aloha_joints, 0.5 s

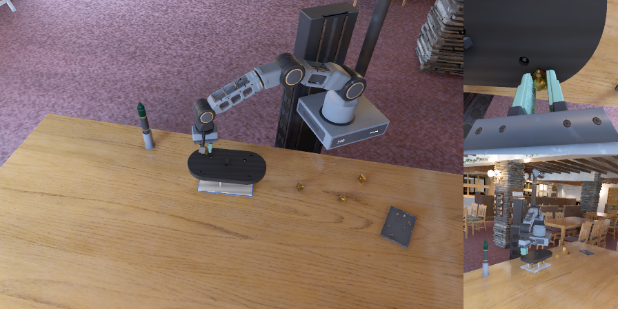R joints 90 60 53 0 66 -78, 62 -614 122, 0 -1 -100, -20 -98 1, 20. Torso joints 480. Base. Camera 969 -854 1088, -63 25 -73, 35 94 1
[1.566, 1.048, 0.928, -0.002, 1.158, -1.361, 0.21, 0.480, 0.000, 0.000, 0.000]

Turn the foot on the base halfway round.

[1.566, 1.050, 0.928, -0.002, 1.156, -1.361, 0.34, 0.480, 0.000, 0.000, -0.001]
